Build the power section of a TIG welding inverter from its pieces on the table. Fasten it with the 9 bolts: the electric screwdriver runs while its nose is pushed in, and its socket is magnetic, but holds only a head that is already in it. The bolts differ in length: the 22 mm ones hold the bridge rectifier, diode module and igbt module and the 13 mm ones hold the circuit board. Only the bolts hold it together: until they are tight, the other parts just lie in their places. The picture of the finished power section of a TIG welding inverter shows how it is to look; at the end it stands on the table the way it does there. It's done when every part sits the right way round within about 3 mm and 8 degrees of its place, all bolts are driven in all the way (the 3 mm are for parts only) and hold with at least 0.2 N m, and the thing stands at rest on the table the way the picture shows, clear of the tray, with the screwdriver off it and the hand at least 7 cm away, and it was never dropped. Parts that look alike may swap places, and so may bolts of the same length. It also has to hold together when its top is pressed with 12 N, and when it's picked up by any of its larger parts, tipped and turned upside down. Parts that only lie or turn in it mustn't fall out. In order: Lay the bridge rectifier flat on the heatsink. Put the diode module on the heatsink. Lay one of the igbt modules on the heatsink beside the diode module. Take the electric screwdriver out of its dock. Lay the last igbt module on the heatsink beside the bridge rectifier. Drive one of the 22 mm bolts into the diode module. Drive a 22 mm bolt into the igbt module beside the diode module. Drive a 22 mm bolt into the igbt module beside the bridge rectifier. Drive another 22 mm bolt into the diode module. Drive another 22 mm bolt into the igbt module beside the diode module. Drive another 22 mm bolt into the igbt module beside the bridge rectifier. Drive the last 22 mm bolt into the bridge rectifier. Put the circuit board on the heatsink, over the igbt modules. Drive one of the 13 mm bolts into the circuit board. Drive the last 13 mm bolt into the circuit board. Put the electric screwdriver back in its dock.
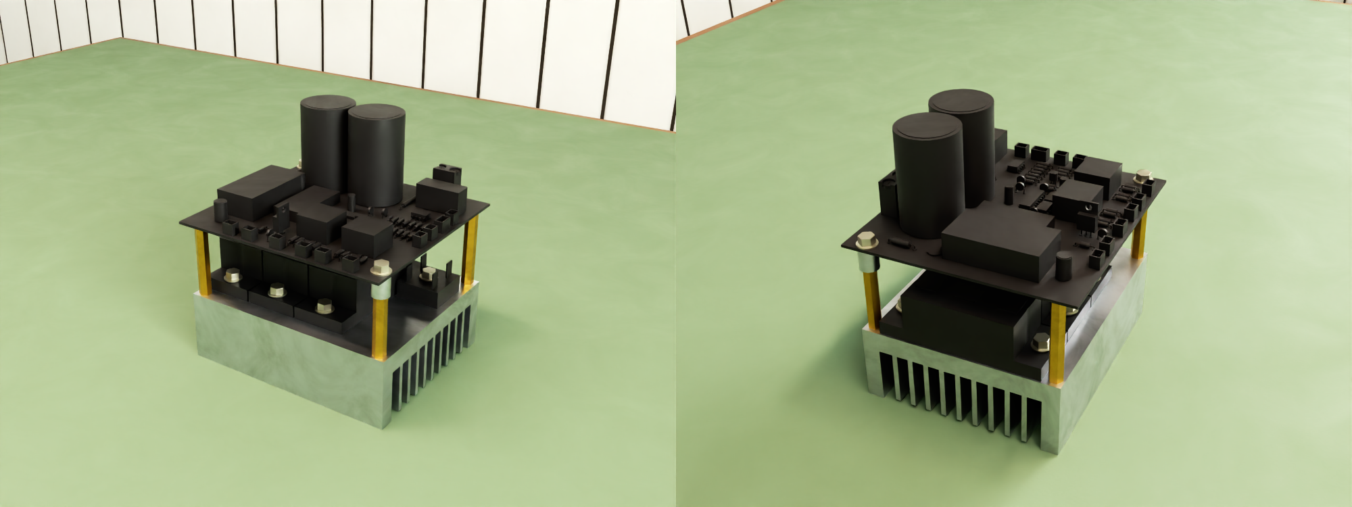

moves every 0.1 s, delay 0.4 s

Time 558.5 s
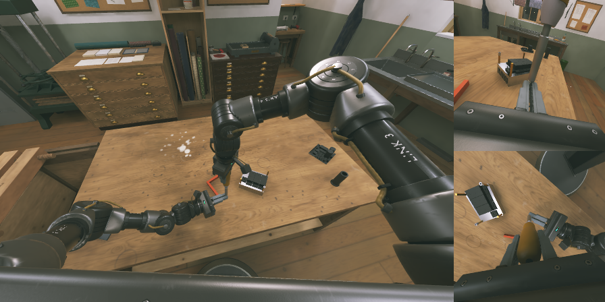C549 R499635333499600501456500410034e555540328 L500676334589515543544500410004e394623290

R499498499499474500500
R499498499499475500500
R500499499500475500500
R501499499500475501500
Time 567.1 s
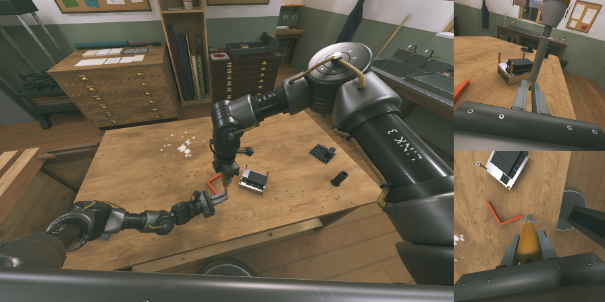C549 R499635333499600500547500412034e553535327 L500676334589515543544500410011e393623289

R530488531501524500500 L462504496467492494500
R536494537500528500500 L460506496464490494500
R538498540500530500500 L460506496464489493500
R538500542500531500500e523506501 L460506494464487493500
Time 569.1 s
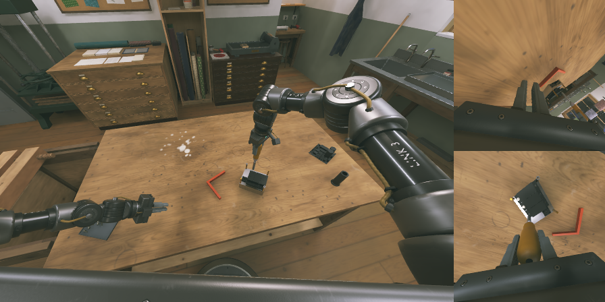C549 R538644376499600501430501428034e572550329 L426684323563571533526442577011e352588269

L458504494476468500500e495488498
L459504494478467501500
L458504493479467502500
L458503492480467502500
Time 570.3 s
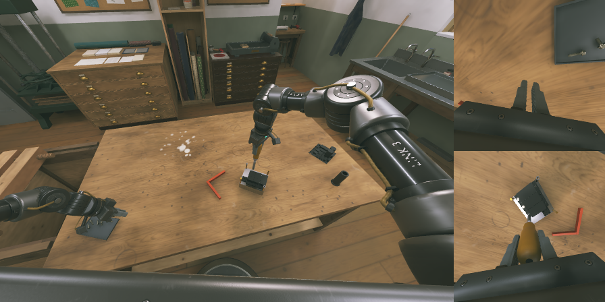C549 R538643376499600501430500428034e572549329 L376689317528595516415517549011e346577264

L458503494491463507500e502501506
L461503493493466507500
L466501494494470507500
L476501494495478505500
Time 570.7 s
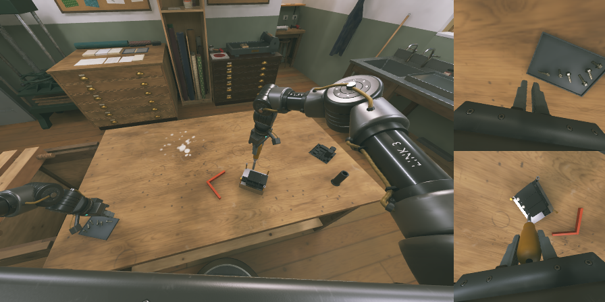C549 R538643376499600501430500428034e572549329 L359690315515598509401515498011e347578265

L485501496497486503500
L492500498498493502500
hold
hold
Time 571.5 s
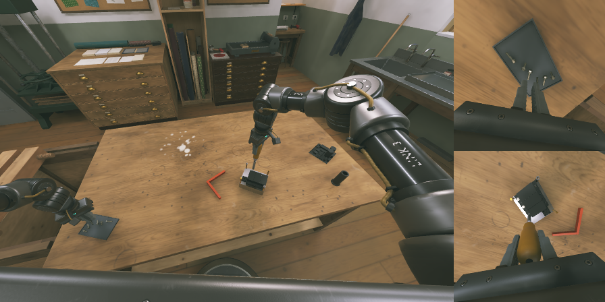C549 R538643376499600501430500428034e572549329 L339691312500600500419500441011e348579268

hold
hold
hold
hold
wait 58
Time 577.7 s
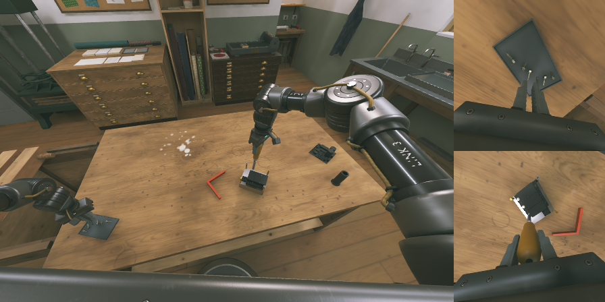C549 R538643376499600501430500428034e572549329 L339691312500600500419500441011e348579268

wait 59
R501500499 L501501500
R502501499 L502503500
R502502500 L501505500
R502502501 L501505500
R501502500e497499500 L501505500
R500502499 L501506500e502503502
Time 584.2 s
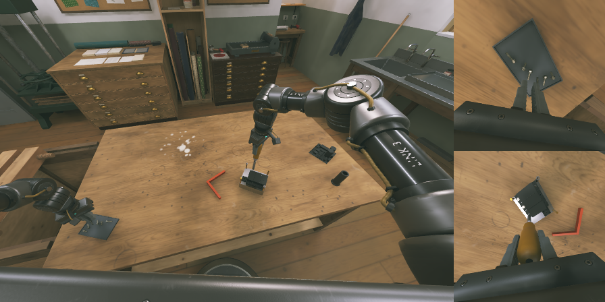C549 R538643376499600501430500428034e572549329 L339691312500600500419500441011e348579268

R500503499e498500500 L500506500
R501505498 L501508499e501507500
R500502500 L500505500
R501506499 L501508498
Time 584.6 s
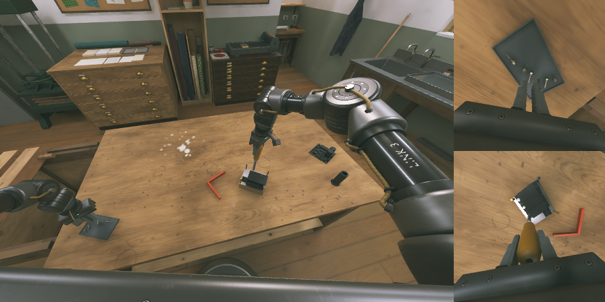C549 R539646376499600501430500428034e572552329 L340695312500600499419500441011e349582269

R500497500 L499495500
hold
L500495501
hold
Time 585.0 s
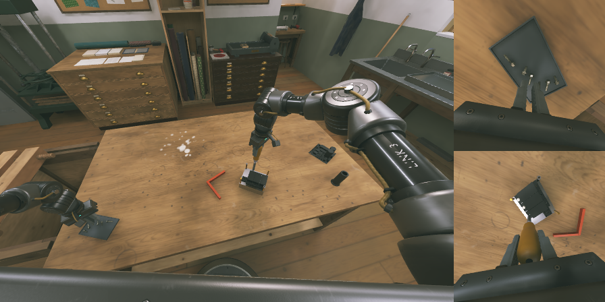C549 R539646377499600502430501428034e572551330 L340697312500600500419500441011e350583270

hold
hold
L500500500
hold
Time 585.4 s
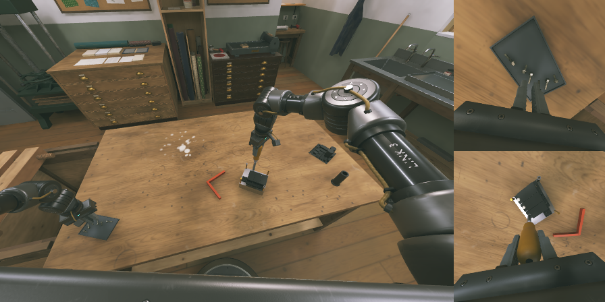C549 R538646376499600501430500428034e572551329 L339696312500600500419499441011e350582269

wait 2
R501498499 L500500499
R501497499 L500501499
L500502499
L500503500501500500500
R501499500 L500504500
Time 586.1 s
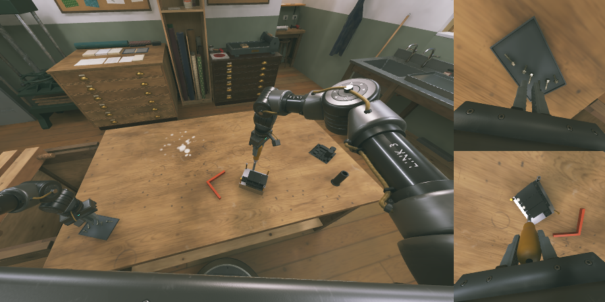C549 R538646377499600501430500428034e572551329 L340696312500600500419500441011e350582270

R501501500 L500506500
R501503499 L500506500
R500504499 L500506499
R500504500 L500505499
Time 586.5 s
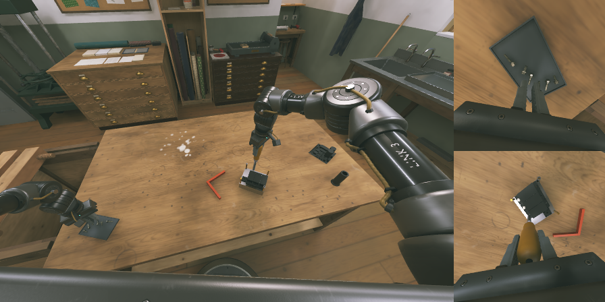C549 R539645376499600501430500428034e572551329 L340697312500600500419500441011e350583270

R500504500 L501506499
R500504500 L501505499
R500504500 L501504500
L500502500
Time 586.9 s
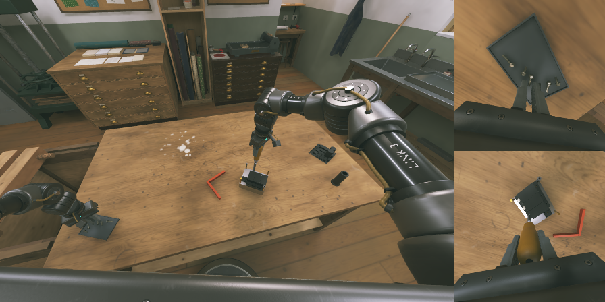C549 R539647376499600501430500428034e572552329 L339699312500600500419500441011e351585270

hold
R500499500
hold
hold
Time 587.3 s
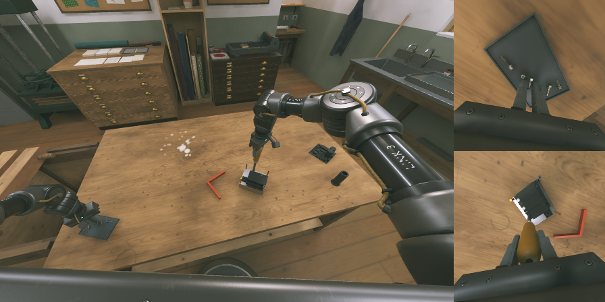C549 R539649376499600501430500428034e572553329 L340701312500600500419500441011e351586271

L500500500
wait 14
R501500499
L500501499500499499500
R501502500
R500503500 L500501500500500500489
R499505500
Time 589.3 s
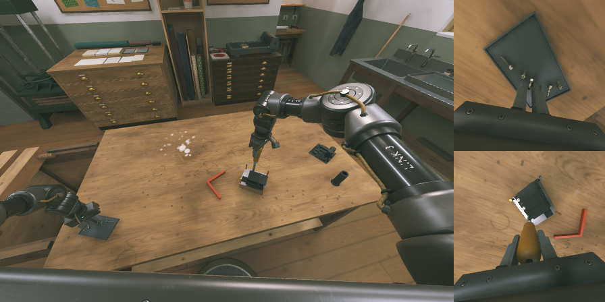C549 R539649377499600501430500428034e571554329 L340701312500600500419500441011e352586271

hold
R499504500
R499504499
hold
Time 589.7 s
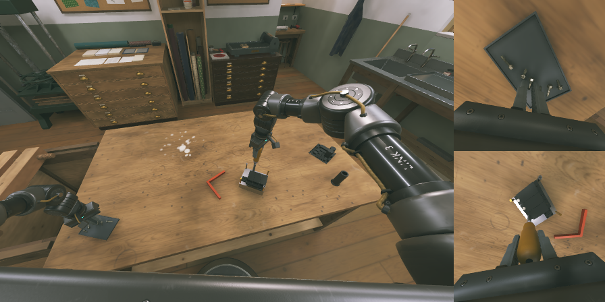C549 R539650377499600501430500428034e571554330 L340701312500600501420501441011e352587271

R501504499
hold
R501504500
R501505500 L500498500
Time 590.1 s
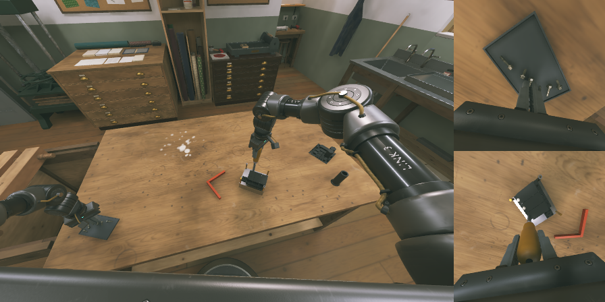C549 R539650377499600502430501428034e571554330 L340701312500600500419500441004e352587271

L500494500
L499486500
R500504500 L501478500
L507474501501506499500
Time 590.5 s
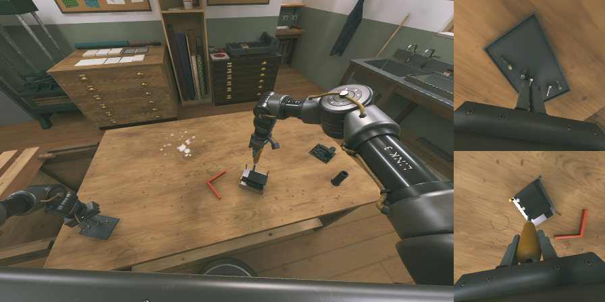C549 R539650377499600501430500428034e571554330 L340701312500600500419500441004e352587271

R500504500 L516475502502513497500
L528483504504523495500
R501504500 L537492505506531493500
L542498506508536492500
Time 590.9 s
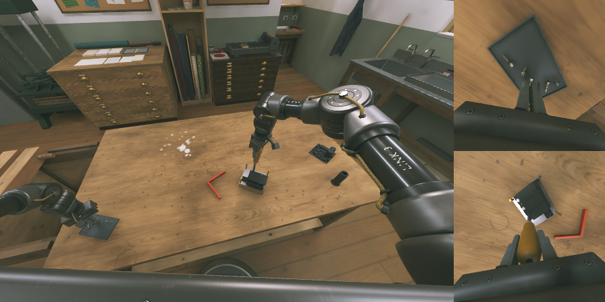C549 R539651377499600501430500428034e571555330 L340697312500600501419500441004e350583269

R501505500 L543499507509537492500
L544498509510537493500
L545497510511536494500
L545496509513536495500
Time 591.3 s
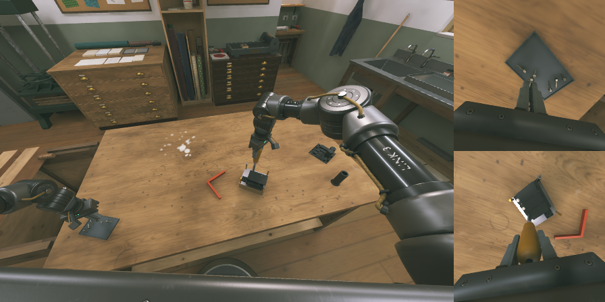C549 R539651377499600501430500428034e571555330 L349690313506600505406508466004e347577266

R501505501 L545497507514536495500e501500502
L544497506515536495500
R500505500 L543497505515535496500
L542498506517534497500
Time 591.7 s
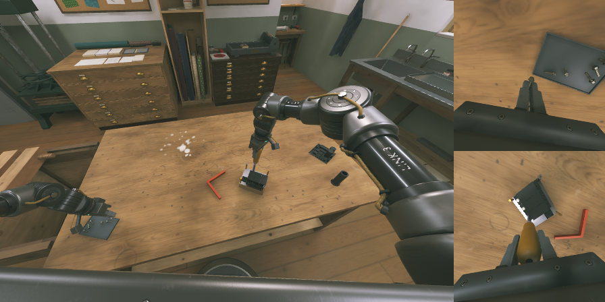C549 R539651377499600501430500428034e571555330 L366689316520597511403518518004e347577265

L542498508519534498500
L543496508520533498500
L544494507521532498500
R500504499 L545494507522532499500
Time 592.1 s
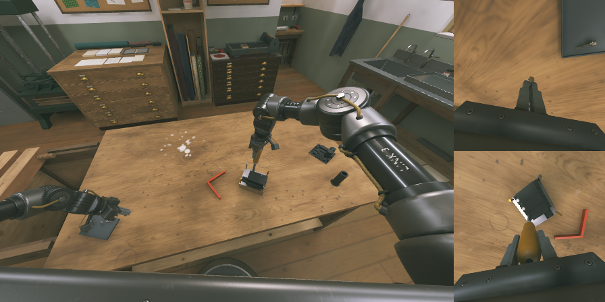C549 R539652377499600501430500428034e571556330 L384688319533593517425515564004e347578266

R500505499 L546494507522532500500
L545495507523530501500e506510510
L544497507525529501500
R501504500 L543498507526529501500
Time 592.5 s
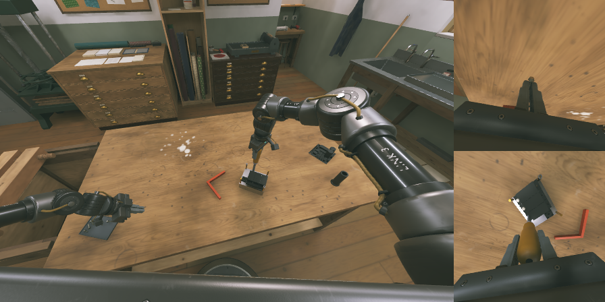C549 R539652377499600501430500428034e571556330 L400687321545586523461495592004e348581267

R501504499 L542498507527529501500
L543498505528527502500
R500504499 L544497504529526502500
L543495505529524503500
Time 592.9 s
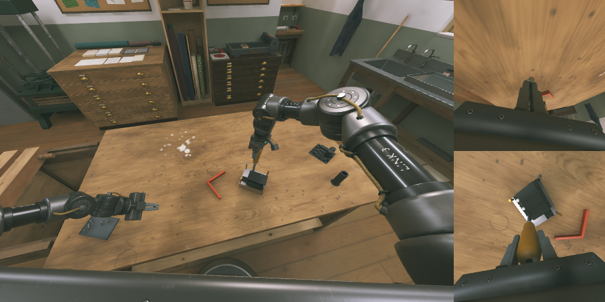C549 R539652377499600501430501428034e571556330 L418684324555578528502465594004e351585270

L542494506530523503500
L542495505531523504500e515518512
R500504499 L543496505532523504500
L543495506533521504500
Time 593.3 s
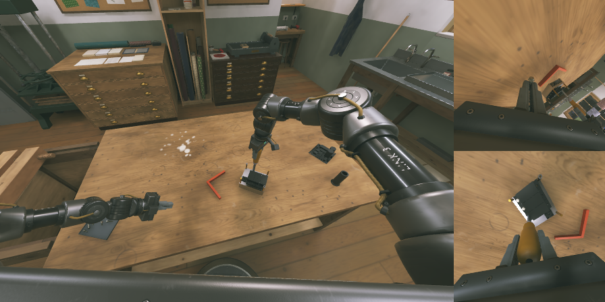C549 R539652377499600502430501428034e571556330 L435684326565568533534434567004e355592273

L542495506533519505500
L542496506534517505500
L542496507534516505500
L543496507535516505500
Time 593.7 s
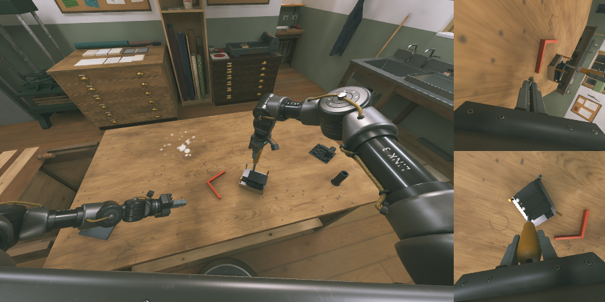C549 R539652377499600502431501428034e571556330 L452681328574556537553418520004e361599278

L542495507535515506500e528519515
L541495506536513507500
L540495506537511507500
R501503499 L540495507537510506500
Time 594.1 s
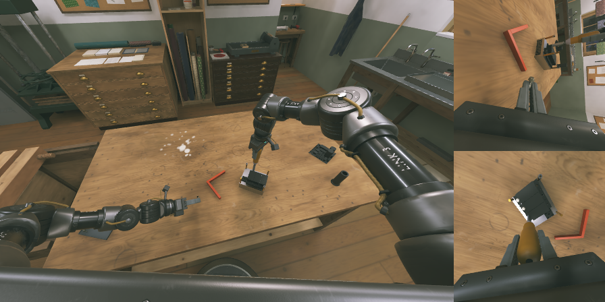C549 R539652377499600502430501428034e571556330 L469680330580543541557424469004e370608282

R501502500 L540494508536509506500
R501500500 L535495507531508506500
R501499500 L528497504525506505500
L517499502515503503500
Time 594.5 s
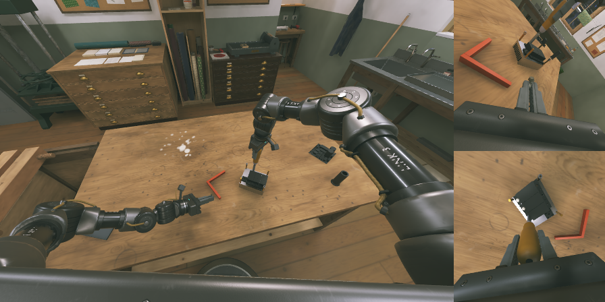C549 R539652377499600502430501428034e571556330 L485678333585529543552455428004e381616287

hold
L501500500501500500500
hold
hold
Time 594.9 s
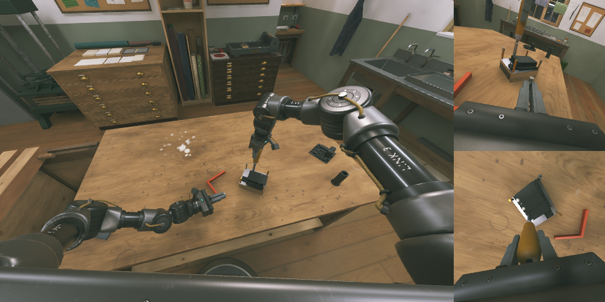C549 R539651377499600501430500428034e571555329 L499676335588517544545494411004e393622290

hold
hold
hold
hold
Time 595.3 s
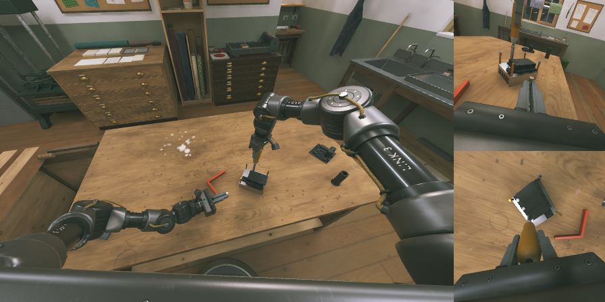C549 R539651377499600501430500428034e572555330 L501676335589515544544500410004e395623290

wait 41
R501500500
R501499500
R501498500
R500496499
R500494499
R500492499
R500492499
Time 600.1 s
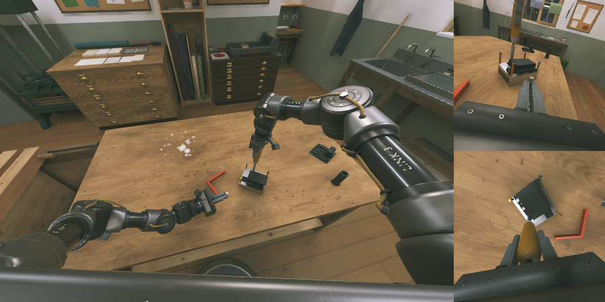C549 R539651376499600501430500428034e572555329 L501676335589515544544499410004e395623290

R500495499
R499494499
R498492498
R494485494
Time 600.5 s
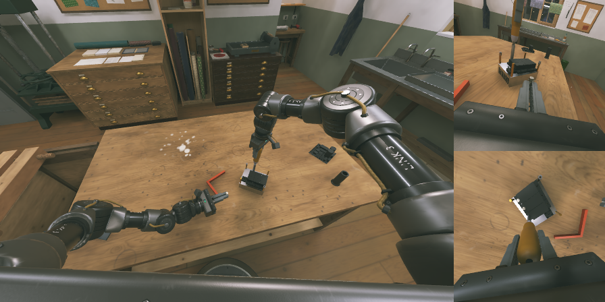C549 R539649376499600501430500428034e572554329 L501676335589515544544499410004e394623290

R489478488
R480473479
R473471472499500500500e500478499 L499499499
R467474466 Le501498503
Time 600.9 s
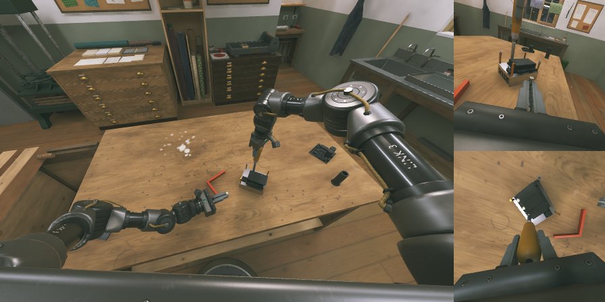C549 R538647376499600502430501428034e572553329 L501676335589515544544499410004e394623290

R464478463
R463482459e488484498
R462480458e483475497
R463480455
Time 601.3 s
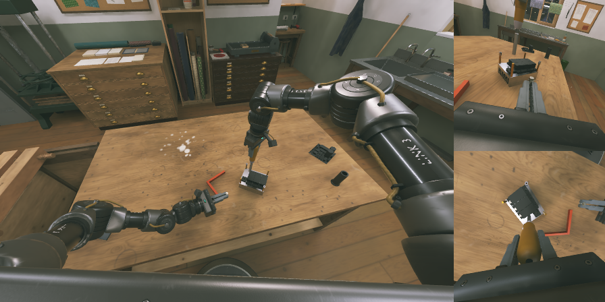C549 R530638367499600501430501428034e573547329 L501677335589515544544499410004e395624290

R463481455
R466487459e478491498
R469492465
R477496474
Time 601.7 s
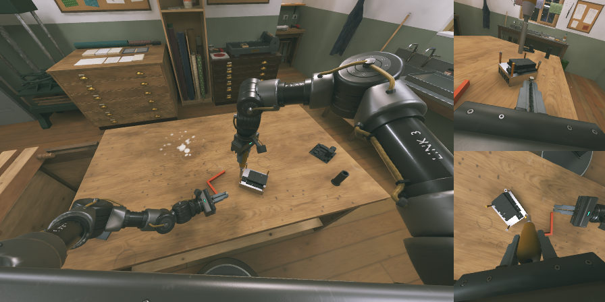C549 R516629352499600501430501428034e569538328 L501675335589515544544499410004e394623291

R484498483
R492499491
hold
R499499499
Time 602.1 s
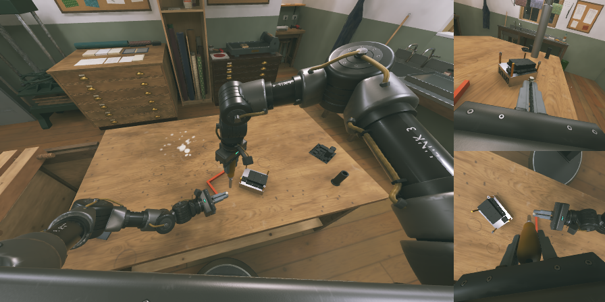C549 R503625337499600501430500428034e561534327 L501676335589515544544499410004e395623291

hold
hold
hold
hold
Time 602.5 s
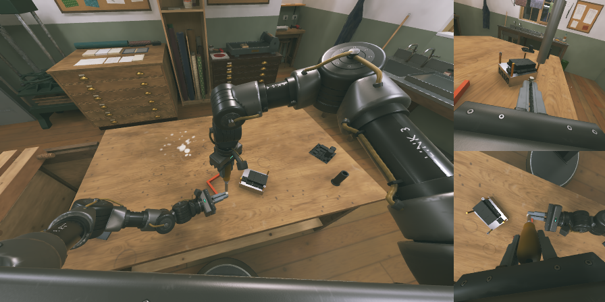C549 R500625333499600501430500428034e557534327 L501676335589515544544499410004e395623291

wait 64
R501503501
R502508502
R502513504
R502515504
